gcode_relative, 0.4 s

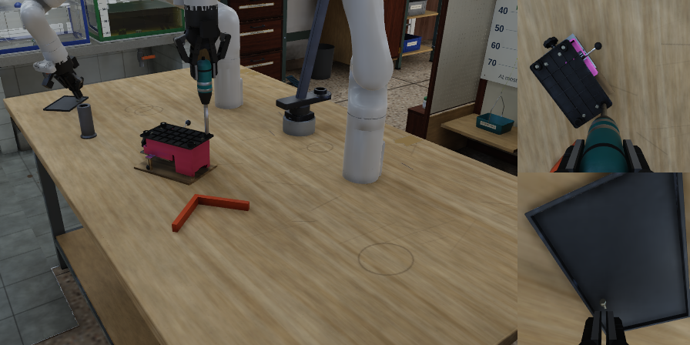R 490 -659 38, -33 -17 -93, 44 -90 0, 4. L 365 85 271, 1 0 -100, -99 16 -1, 36. Camera 906 1118 586, -50 -74 -46, -83 56 0

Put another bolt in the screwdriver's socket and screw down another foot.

T1 G91 G1 X4.3 Y0.8 Z-3.6 A0.0 B0.0 C0.0 S7.0
T2 G91 G1 X0.0 Y0.0 Z-1.0 A0.0 B0.0 C0.0 S26.6
